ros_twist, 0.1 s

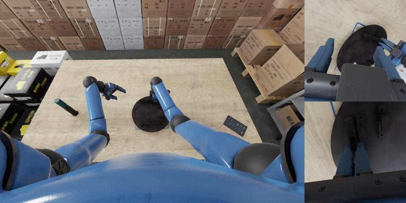R 578 -38 46, 1 0 -100, -100 -2 -1, 10. L 564 225 155, 19 -51 -84, 28 -79 55, 80. Base. Camera 97 -1 856, 50 -1 -87, -2 -100 0

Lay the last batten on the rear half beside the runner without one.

right_twist: {linear: {x: -0.004, y: 0.000, z: -0.013}, angular: {x: 0.00, y: 0.00, z: 0.00}}
right_gripper: {position: 0.000}
left_twist: {linear: {x: 0.000, y: 0.000, z: 0.000}, angular: {x: 0.00, y: 0.00, z: 0.00}}
left_gripper: {position: 0.080}
cmd_vel: {linear: {x: 0.000, y: 0.000}, angular: {z: 0.00}}
